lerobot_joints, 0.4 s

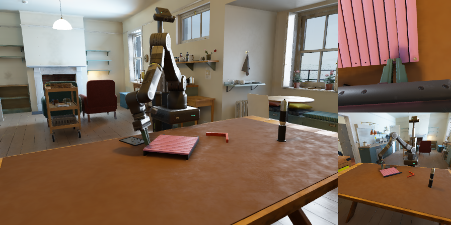R joints 48 61 69 20 51 -103, 445 -435 54, 20 17 -96, 67 -75 0, 6. Torso joints 490. Base. Camera 1463 -921 415, -84 51 -19, 52 85 -1
{"j1.pos": 48.1, "j2.pos": 61.4, "j3.pos": 69.4, "j4.pos": 19.9, "j5.pos": 51.1, "j6.pos": -102.6, "grip.pos": 5, "t1.pos": 490.2, "forward.pos": 0.0, "left.pos": 0.0, "turn_left.pos": 0.0}

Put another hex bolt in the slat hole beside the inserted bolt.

{"j1.pos": 52.8, "j2.pos": 63.4, "j3.pos": 66.2, "j4.pos": 31.0, "j5.pos": 57.1, "j6.pos": -113.2, "grip.pos": 0, "t1.pos": 490.2, "forward.pos": 0.0, "left.pos": -0.1, "turn_left.pos": 0.0}
